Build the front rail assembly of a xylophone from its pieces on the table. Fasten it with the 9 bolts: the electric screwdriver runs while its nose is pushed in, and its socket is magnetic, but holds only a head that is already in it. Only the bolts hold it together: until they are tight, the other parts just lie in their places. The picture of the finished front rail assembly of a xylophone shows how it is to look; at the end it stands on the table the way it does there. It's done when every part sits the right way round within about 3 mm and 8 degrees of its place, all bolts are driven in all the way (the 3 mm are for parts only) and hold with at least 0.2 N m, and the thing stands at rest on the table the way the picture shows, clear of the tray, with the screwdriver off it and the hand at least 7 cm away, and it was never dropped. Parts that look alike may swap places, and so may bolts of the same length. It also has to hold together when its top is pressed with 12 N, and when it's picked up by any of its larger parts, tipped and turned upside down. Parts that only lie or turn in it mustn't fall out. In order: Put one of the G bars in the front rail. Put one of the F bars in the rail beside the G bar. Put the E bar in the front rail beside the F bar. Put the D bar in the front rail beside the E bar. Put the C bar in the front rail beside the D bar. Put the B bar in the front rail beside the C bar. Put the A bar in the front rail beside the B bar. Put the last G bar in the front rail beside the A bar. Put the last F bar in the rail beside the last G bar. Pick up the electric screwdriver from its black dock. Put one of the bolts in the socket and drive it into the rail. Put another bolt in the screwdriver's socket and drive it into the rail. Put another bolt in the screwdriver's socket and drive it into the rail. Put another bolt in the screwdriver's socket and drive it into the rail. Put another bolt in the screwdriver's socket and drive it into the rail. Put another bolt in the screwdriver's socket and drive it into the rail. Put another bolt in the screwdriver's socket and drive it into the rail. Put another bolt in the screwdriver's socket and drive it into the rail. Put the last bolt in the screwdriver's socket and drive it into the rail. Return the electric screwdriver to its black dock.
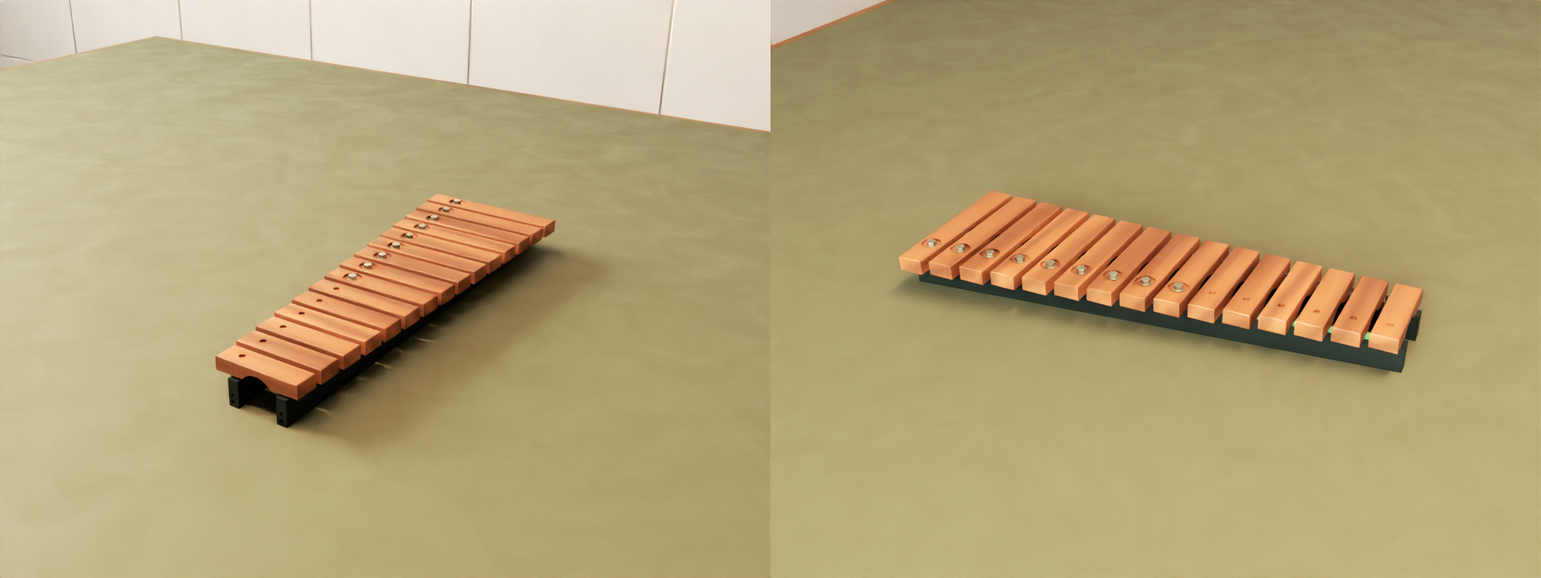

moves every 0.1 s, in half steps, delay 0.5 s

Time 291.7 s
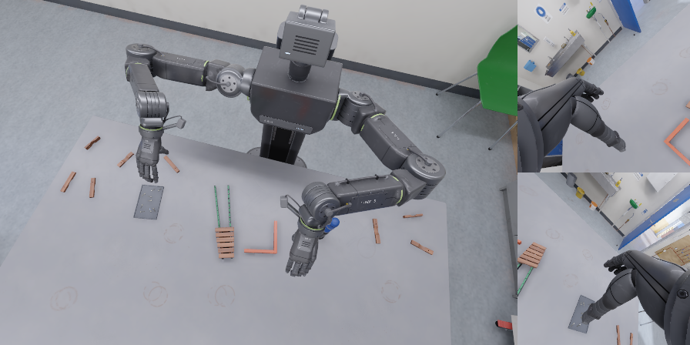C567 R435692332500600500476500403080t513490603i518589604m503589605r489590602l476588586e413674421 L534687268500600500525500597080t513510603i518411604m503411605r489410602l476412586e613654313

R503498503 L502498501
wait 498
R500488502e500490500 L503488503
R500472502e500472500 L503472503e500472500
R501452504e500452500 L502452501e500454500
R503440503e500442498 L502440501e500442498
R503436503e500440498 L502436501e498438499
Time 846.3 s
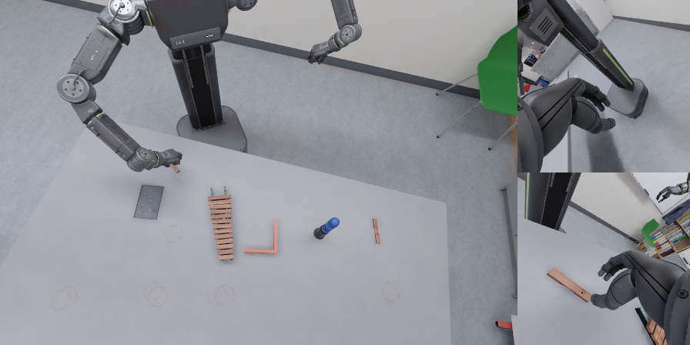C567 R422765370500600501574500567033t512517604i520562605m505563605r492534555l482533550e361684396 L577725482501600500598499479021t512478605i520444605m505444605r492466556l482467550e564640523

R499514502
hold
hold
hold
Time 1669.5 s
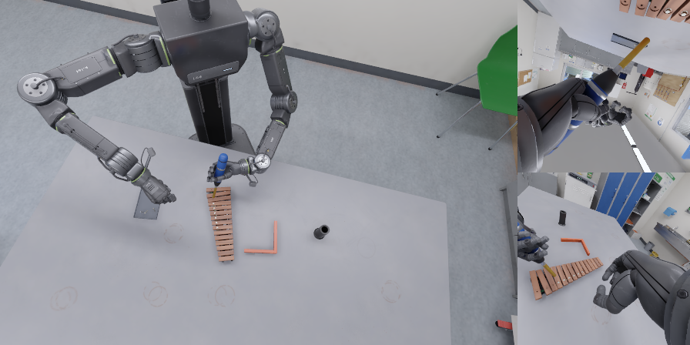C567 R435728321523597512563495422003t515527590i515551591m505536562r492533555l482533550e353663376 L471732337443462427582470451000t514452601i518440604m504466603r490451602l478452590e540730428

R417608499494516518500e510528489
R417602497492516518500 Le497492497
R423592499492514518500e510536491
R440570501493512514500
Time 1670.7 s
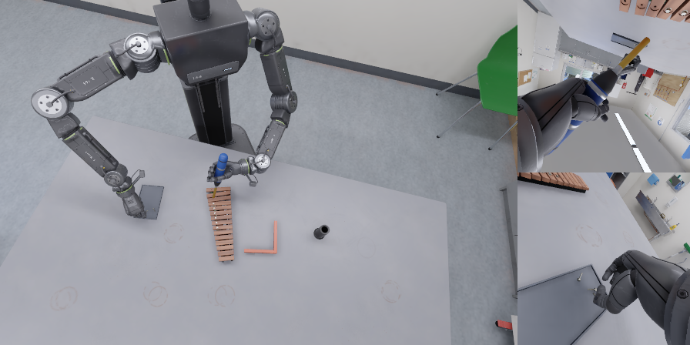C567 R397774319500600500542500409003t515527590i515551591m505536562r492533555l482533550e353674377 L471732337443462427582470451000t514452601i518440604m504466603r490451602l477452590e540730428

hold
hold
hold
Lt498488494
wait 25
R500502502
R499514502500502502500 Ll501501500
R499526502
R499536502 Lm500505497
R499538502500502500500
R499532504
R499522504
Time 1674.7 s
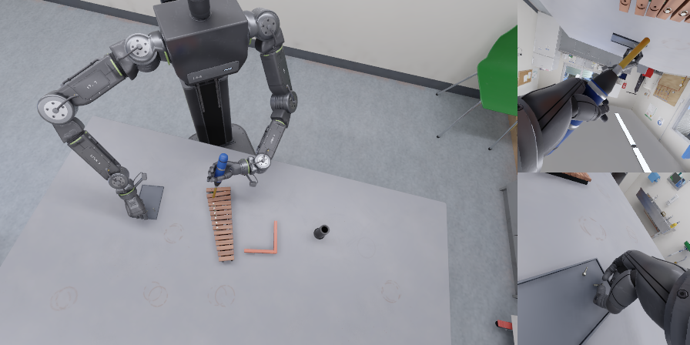C567 R397781319499600501541501409003t515527590i515551591m505536562r492533555l482533550e355678375 L471732337443462427582470451000t514452601i518440604m504466602r490451602l478453590e540729428

Rt500501501
Rt500502500i500500501
Rt500505499i500497499m500500498r500501499l501500499
Rt501507497i501494498m500500497r500500497l501500498
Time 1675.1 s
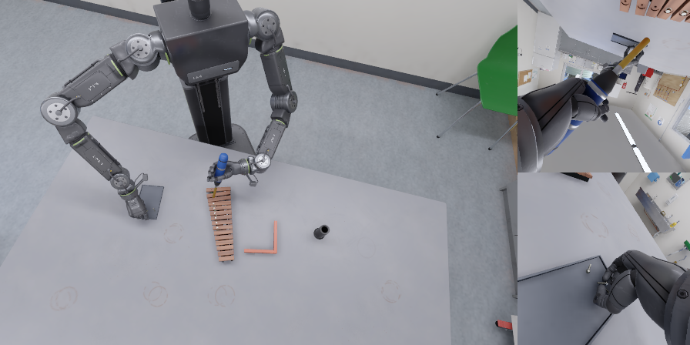C567 R396783319500600500541500409003t515528590i515550591m505536562r492533555l482533550e356680375 L471732337443462427582470452000t514452601i518440604m504466602r490451602l478453590e540729428

Rt501507497
Ri501495499m500500497r500500498l501500498
Rm500500497r500500498l500500498
Rt500503499i500496499r500500498 Ll499500500
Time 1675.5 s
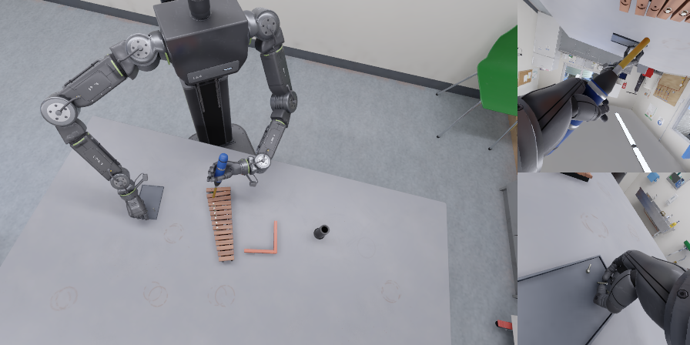C567 R396783319500600500541500409002t515529590i515550591m505536562r492533555l482533550e356680375 L471732337443462427582470451000t514452601i518440604m504466602r490451602l478453590e540729428

Rm500500497r500500498l500500498
Rt500502500i500498500r500500498
Rt500501500i500499500m500500498r500500498l500501498
Rt500500501i500500501m500501499r500501499 Ll501500500
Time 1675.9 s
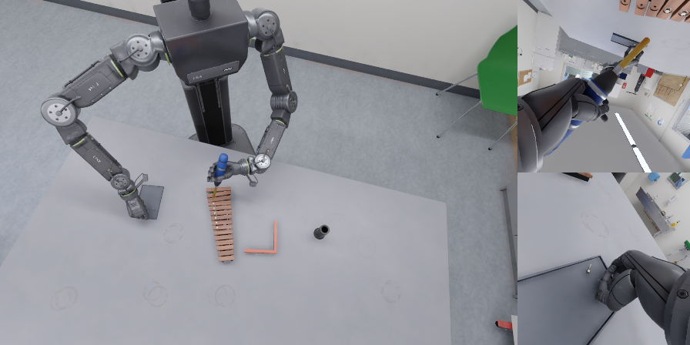C567 R397783319500600500541501409000t515534588i516546589m505536558r492534552l483533547e356680375 L471732337443462427582470451000t514452601i518440604m504466602r490451602l478453590e540729428

Rt500499501m500501500l500501500
Ri500501501m500500502r500501501l500500501
Rt500498501m500500503r500501502l500500502 Ll501501500
Rm500500504r500500503l500499502
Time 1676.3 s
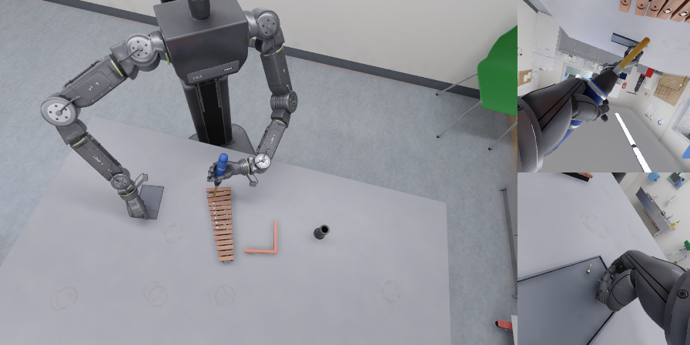C567 R397783319500600500541501409000t515534588i516545590m505536555r492533550l482533545e356680375 L471732337443462427582470451000t514452601i518440604m504466602r490451602l477452590e540729428

Rt499498501i499502502m500500504r500500503l500499503
Rr500499503
Rm500500502l500500502 Ll500501500
Rt500500501i500501501m500500502
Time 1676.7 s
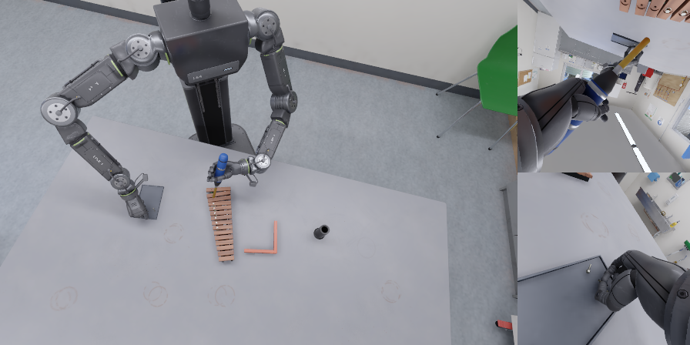C567 R397783319500600500541501409000t515533589i516545590m505537556r492534550l482534545e356680375 L471732337443462427582470451000t514452601i518440604m504466602r490451602l477452590e540729428

R500500502t500503499i500499500m499500500l501500500
R500498502m500500498r500500498l501500498
Ri500498500 Ll500500499
Rm500500497r500500498
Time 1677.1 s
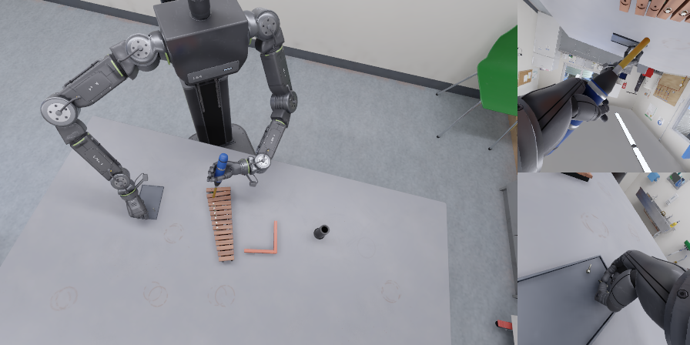C567 R397783319500600500541501409000t515532589i516546590m505537560r492534553l482533548e356680375 L471732337443462427582470451000t514452601i518440604m504466602r490451602l478452591e540729428

Rm500500497r500500498l500500498
hold
Rt500502500i500498499m500500498r500501498
Rl500501499
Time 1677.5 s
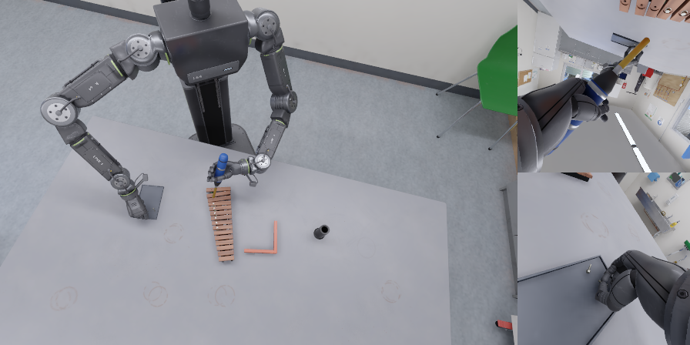C567 R397783319500600500541501409000t515533589i516545590m505537559r492534553l482533548e356680375 L471732337443462427582470451000t514452601i518440604m504466602r490451602l477452591e540729428

hold
Rr499501499
hold
hold
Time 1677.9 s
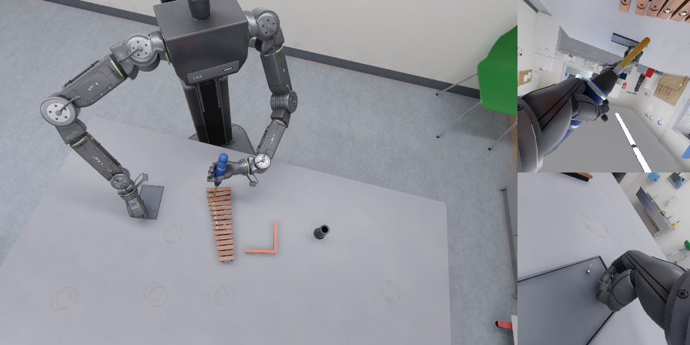C567 R397783319499600500541501409000t515534589i516545590m505537556r492534551l482533546e356680375 L471732337443462427582470451000t514452601i518440604m504466603r490451602l477452590e540729428

hold
Ll501500500
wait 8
R502498501498500507500
R503496503493500514500
R505494503489500521500 Ll499500500
R503492505488500526500i501497499
R505490505487500528500 Lt499488494
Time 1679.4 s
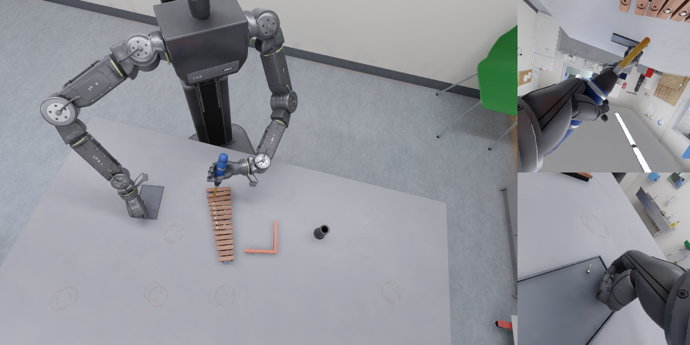C567 R397783319499600500541501409000t515534589i516545591m505537555r491535549l482534545e356680375 L471732337443462427582470451000t514452601i518440604m504466603r490451602l478452590e540729428

R505488505487500530500
R507484502486500533500t501503499i500497498 Ll501501500
R507478504484500535500
R512474499483494537500
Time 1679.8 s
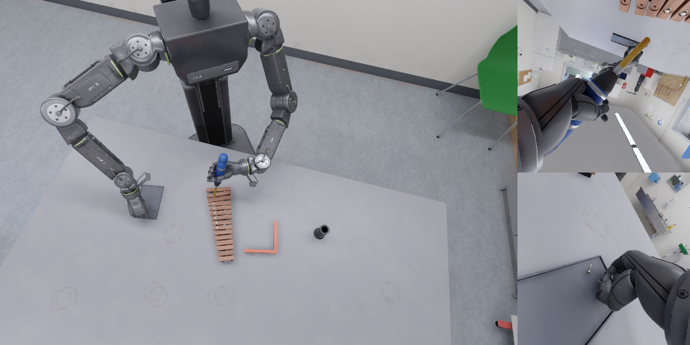C567 R397782319493600497541501409000t514534590i516545591m505537555r491535549l482534545e356680375 L471732337443462427582470451000t514452601i518440604m504466603r490451602l478452590e540730428

R519472493482484536500
R528480480486472526500
R536488472490464517500
R539494465496458507500
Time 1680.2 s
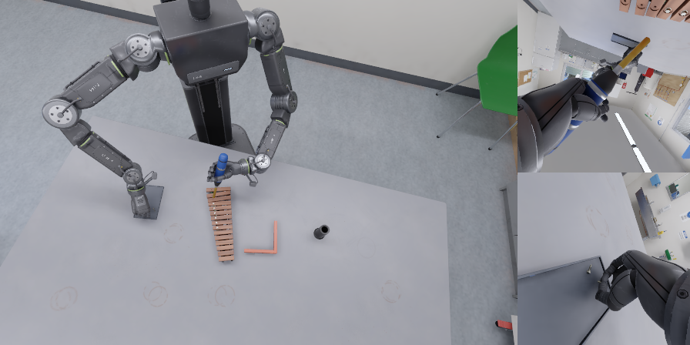C567 R397781319476596490541500409000t514534590i516545591m505537555r491535549l482534545e357681373 L471732337443462427582470451000t514452601i518440604m504466603r490451602l477452590e540730428

R541496465499454502500
R539498467500454500500
R540498471500454498500e515496486
R539498474500454498500
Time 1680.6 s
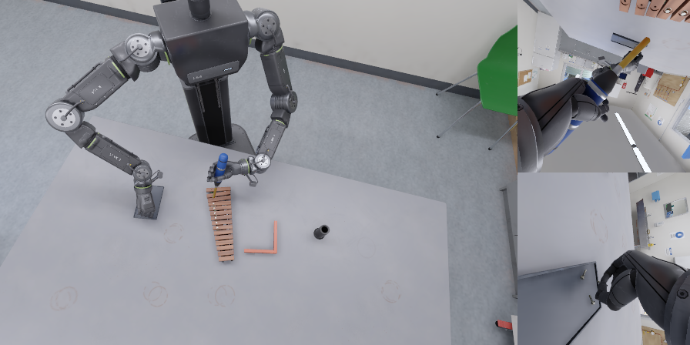C567 R400776317458588476550500413000t515534590i516545591m505537555r491535549l482534545e360682371 L471732337443462427582470452000t514452601i518440604m504466603r490451602l477452590e540730428

R538496478500454500500
R534496479500454500500t500502499
R532496481498454499500
R531496484498452499500
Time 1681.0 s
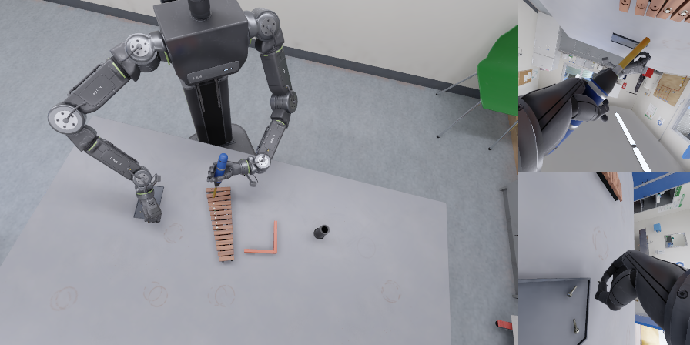C567 R407776310464586465571501429000t515534590i516545591m505537555r491535549l482534545e362682369 L471732337443462427582470451000t514452601i518440604m504466603r490451602l477452590e540729428

R529498491500454500500
R528498495500454500500
R528498497500454500500
R526498504500454500500
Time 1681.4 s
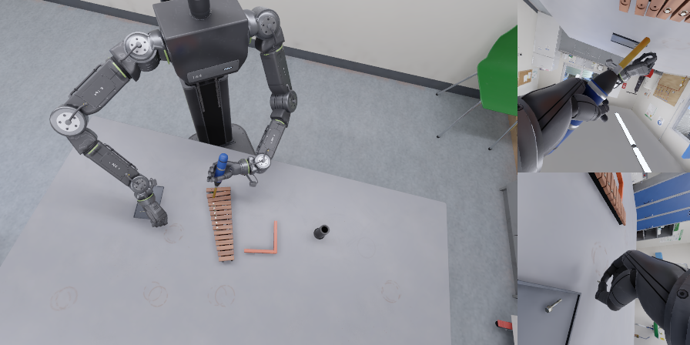C567 R413776305475586456588501452000t515534590i516545591m505537555r491535549l482534545e364681367 L471732337443462427582470452000t514452601i518440604m504466603r490451602l477452590e539729428

R523496509500454500500
R518496514500454500500
R515496519500454498500
R514498523500454498500i501496498
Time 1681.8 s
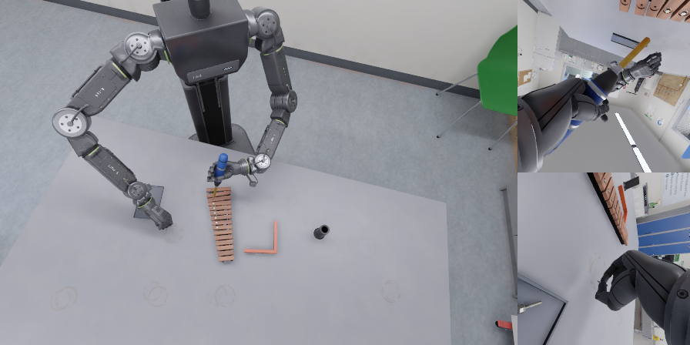C567 R419776303488586451598500478000t515534590i516545591m505537555r491535549l482534545e365683366 L471732337443462427582470452000t514452601i518440604m504466603r490451602l477452590e539729428

R513498528500454500500
R512498532500454500500
R512498538500454500500
R509500543500454500500
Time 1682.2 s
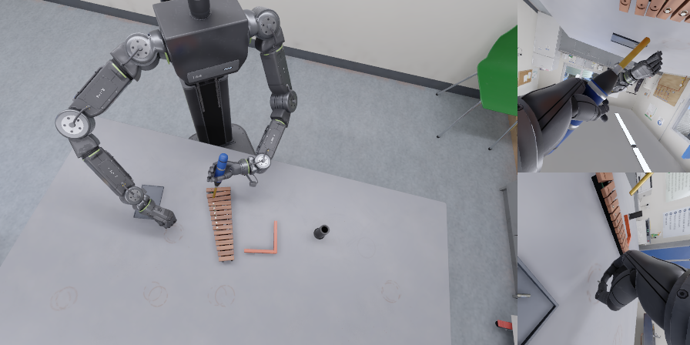C567 R423776304502586450600501506000t515534590i516545591m505537555r491535549l482534545e366686367 L471732337443462427582470451000t514452601i518440604m504466603r490451602l477452590e539729428

R506500548500454500500
R503498551500454500500
R500498556502454500500
R498498558502452500500
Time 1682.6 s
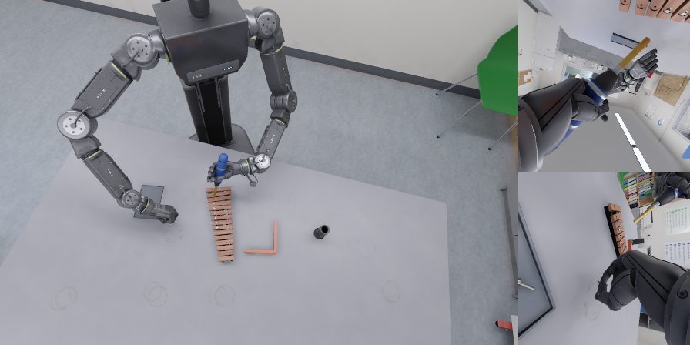C567 R426776309516586452595500533000t515534590i516544591m505537555r491535549l482534545e366688367 L471732337443462427582470451000t514452601i518440604m504466603r490451602l477452590e539729428

R499498562502452500500
R498498566500454502500
R499498570500454502500
R498498573500454500500
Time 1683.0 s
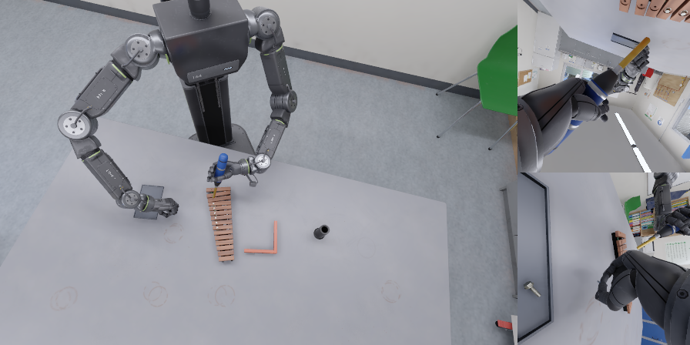C567 R427776317529586458582501557000t515534590i516544591m505537555r491535549l482534545e366689367 L471732337443462427582470451000t514452601i518440604m504466603r490451602l477452590e539729428

R497498575500454500500
R497500575502454501500
R497502575503454505500
R497508563506462515500
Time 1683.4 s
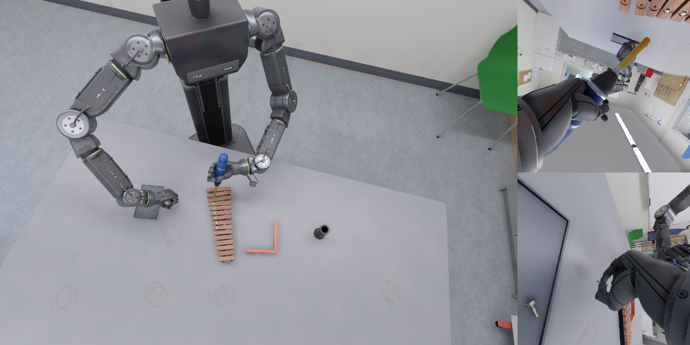C567 R427776328539586468563500578000t515534590i516544591m505537555r491535549l482534545e366688368 L471732337443462427582470451000t514452601i518440604m504466603r490451602l477452590e539729428

R501516543509474527500
R504522524512488538500
R506524509513494544500
R509520502512498546500
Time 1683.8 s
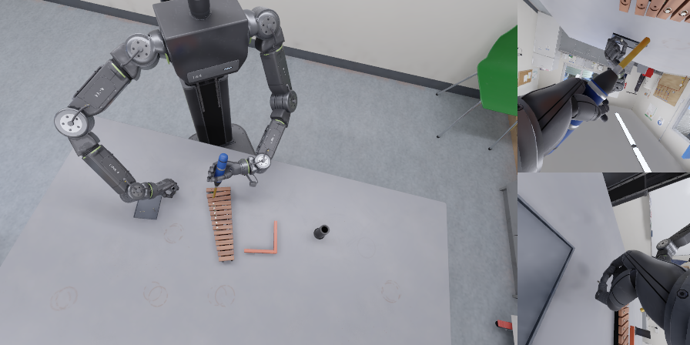C567 R426776341546586480539501592000t515534590i516544591m505537555r491535549l482534545e364687369 L471732337443462427582470451000t514452601i518440604m504466603r490451602l477452590e539729428

R508514500512500546500
R506508500509500541500
R504506501507500535500t500502500i500497498
R504504501505500526500t500501500i500499499
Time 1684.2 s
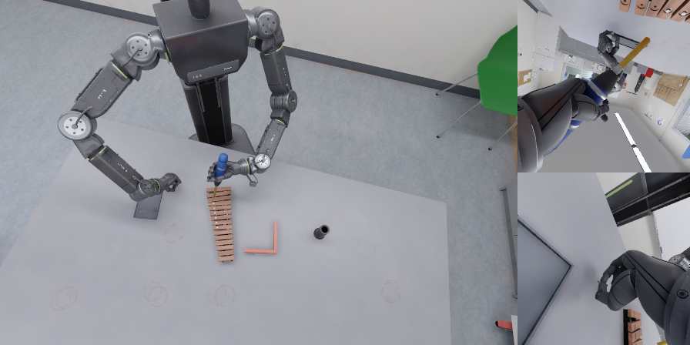C567 R426779348537592490526500597000t515534590i516544591m505537555r491535549l482534545e367688366 L471732337443462427582470452000t514452601i518440604m504466603r490451602l477452590e539729428

Rt500499500i500501500
hold
Rt500498500i500502500
Ri500503500m500500501r500500501l500500501
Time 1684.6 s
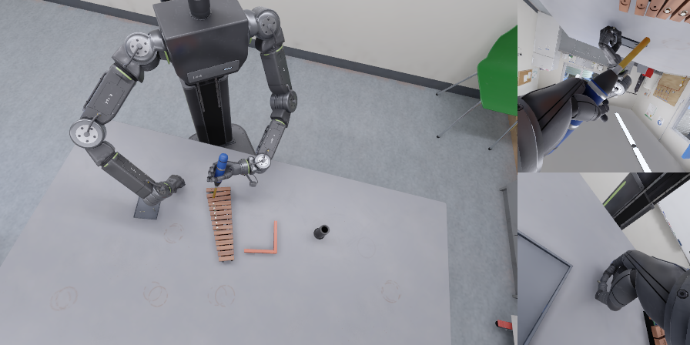C567 R426782348512599497525500597000t515534590i516544591m505537555r491535549l482534545e376689360 L471732337443462427582470452000t514452601i518440604m504466603r490451602l477452590e539729428

Ri500502500m500500503r500499502l500499502
Rt500497500i499504500m500500505r500499504l500499503
Rm500500505r500499504l500499503
Rm500500504r500500504l500499503
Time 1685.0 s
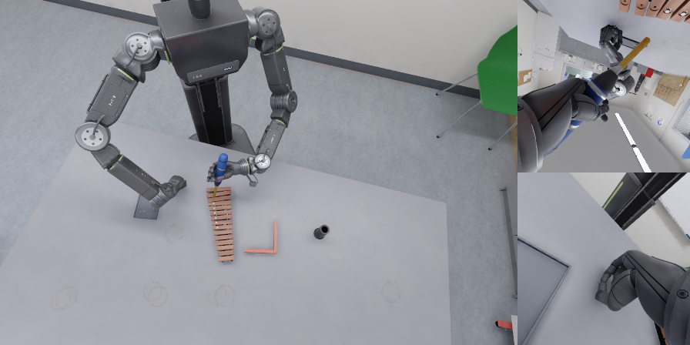C567 R426783348500600499525500597000t515533590i516545591m505537555r491535549l482534545e380690358 L471732337443462427582470452000t514452601i518440604m504466603r490451602l477452590e539729428

Rt500498500r500500502
R501494504t500498500i500502500r500500502
R501490504m500500501l500500501
R500478502
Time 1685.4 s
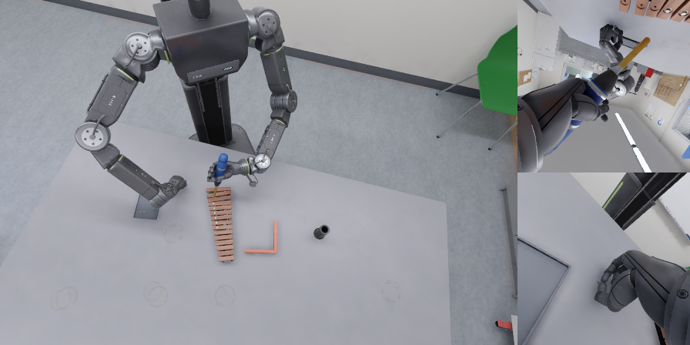C567 R426783348500600499525501597000t515531590i516548591m505536559r491534552l482533547e380690358 L471732337443462427582470451000t514452601i518440604m504466603r490451602l477452590e539729428

R500466502
R500454502
R501446504
R501456504
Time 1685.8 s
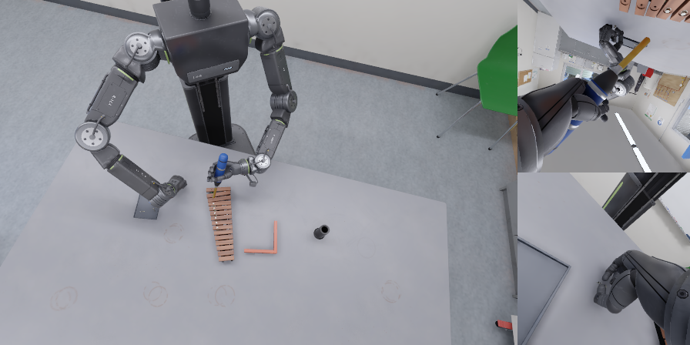C567 R426783348501600499525501597002t515528590i515551591m505536562r491534555l482532549e380690358 L471732337443462427582470451000t514452601i518440604m504466603r490451602l477452590e539729428

hold
hold
hold
hold
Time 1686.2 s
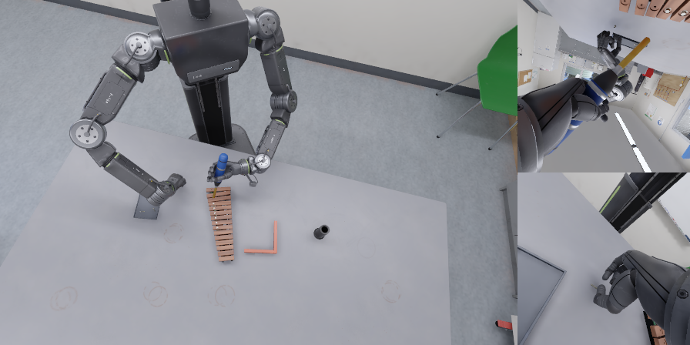C567 R426777348501600499525501597003t515528590i515552591m505536562r491534556l482533550e377687358 L471732337443462427582470451000t514452601i518440604m504466603r490451602l477452590e539729428

hold
hold
hold
hold
hold
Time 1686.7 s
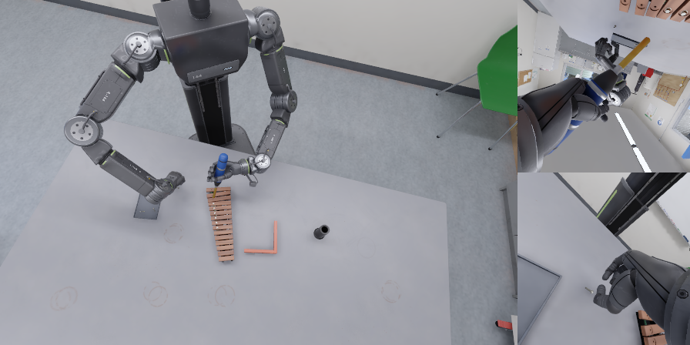C567 R426773348501600499525501597003t515528590i515552591m505536562r491534556l482533550e375685359 L471732337443462427582470451000t514452601i518440604m504466603r490451602l477452590e539729428

hold
Ll499500500
hold
hold
hold
Lt498488494l501501500
hold
hold
hold
hold
hold
hold
hold
hold
hold
Ll501501500
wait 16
R512498505499508496500 L500490502502498501500
R525500508498518492500 L500482500505498503500
R538500513499530488500 L500470498510496506500
R548502517498538486500 L497458497513494509500
R553500515500542485500 L495448497517492510500l499500500
R553500513500544485500 L493442498519490512500
R552498509500546485500 L493440498519490512500
